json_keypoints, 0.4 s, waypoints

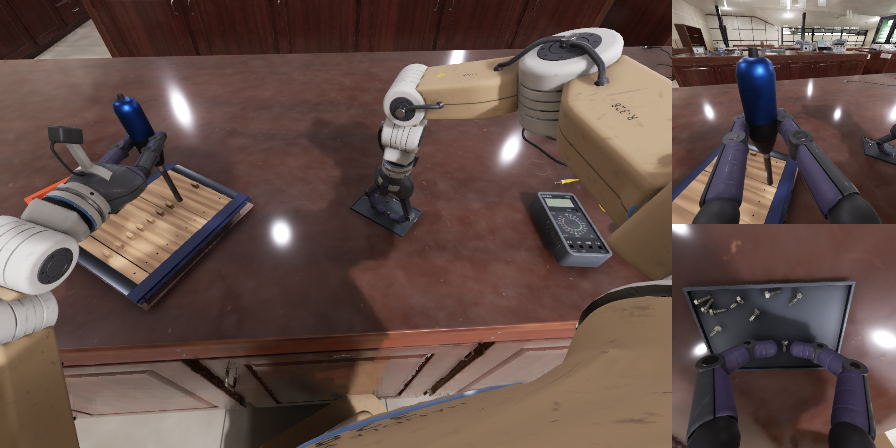R 456 -367 0, 1 0 -100, -94 -34 -1, 13, tips 0 -15 129, 0 14 130. L 579 20 266, 78 -62 -9, -62 -78 4, 23, tips 0 -6 151, 0 -45 156. Base. Head -28 50. Camera 95 -37 542, 56 -30 -77, -47 -88 0
{"right": {"points": [455.1, -366.9, 120.2, 471.5, -361.6, 0.3, 440.8, -372.9, 0.1], "thumb": [0.0, -15.2, 129.1], "index": [0.0, 14.2, 129.5]}, "left": {"points": [485.5, 93.9, 276.5, 565.8, 2.7, 266.5, 592.3, 36.4, 264.6], "thumb": [0.0, -5.6, 151.2], "index": [0.0, -45.1, 156.4]}, "base": [0.0, 0.0, 0.000], "head": [-0.488, 0.874]}

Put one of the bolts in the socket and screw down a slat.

{"right": {"points": [455.7, -367.7, 111.9, 465.2, -363.7, -8.1, 446.5, -370.6, -8.1], "thumb": [0.0, -5.5, 124.5], "index": [0.0, -0.6, 122.9]}, "left": {"points": [485.0, 92.2, 276.5, 571.0, 7.9, 266.3, 588.0, 30.1, 265.2], "thumb": [2.0, -59.5, 103.3], "index": [-2.0, 26.9, 138.4]}, "base": [-0.1, -0.4, 0.001]}
